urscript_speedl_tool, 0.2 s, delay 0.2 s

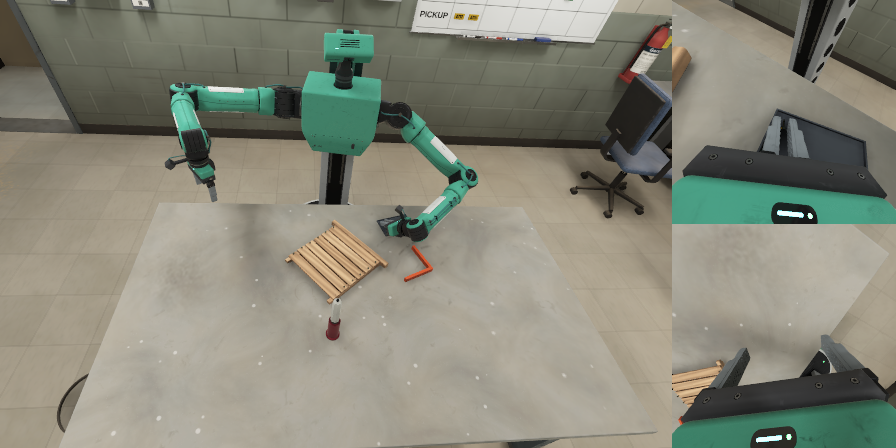R -407 875 962, 0 100 0, -65 0 76, 106. L 301 1109 1067, -45 56 69, 84 0 55, 11. Base. Camera 1127, 6 73 68, 100 -8 0

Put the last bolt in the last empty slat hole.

speedl(in_tool([0.000, 0.000, 0.000, 0.00, 0.00, 0.00]), a=5) # right
rq_move(9) # right
speedl(in_tool([-0.001, -0.003, -0.003, 0.00, 0.00, 0.00]), a=5) # left
rq_move(255) # left
set_base([0.000, 0.000, 0.00])
